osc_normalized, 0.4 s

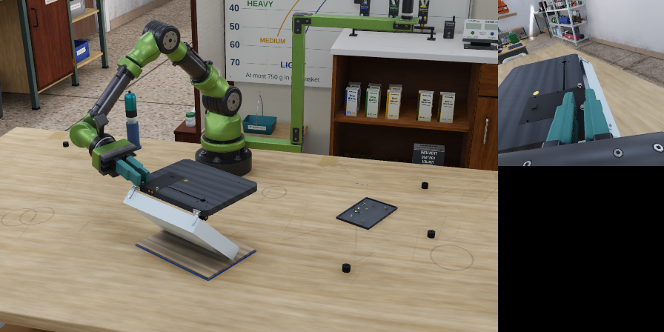R 497 -43 186, 47 85 -23, 87 -48 -1, 14. Camera 1824 575 840, -88 -24 -40, -26 97 -1

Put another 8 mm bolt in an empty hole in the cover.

[-0.021, -0.044, 0.091, 0.000, 0.000, 0.000, 0.70]
